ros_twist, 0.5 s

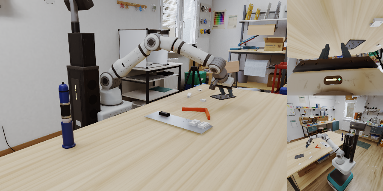R 346 -673 835, 62 -7 -78, 13 99 1, 38. Base. Camera -913 -1100 1147, 74 62 -25, 64 -77 0

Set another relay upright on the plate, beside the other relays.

twist: {linear: {x: 0.009, y: 0.100, z: -0.005}, angular: {x: 0.20, y: 1.02, z: -0.04}}
gripper: {position: 0.043}
cmd_vel: {linear: {x: 0.000, y: 0.000}, angular: {z: 0.000}}
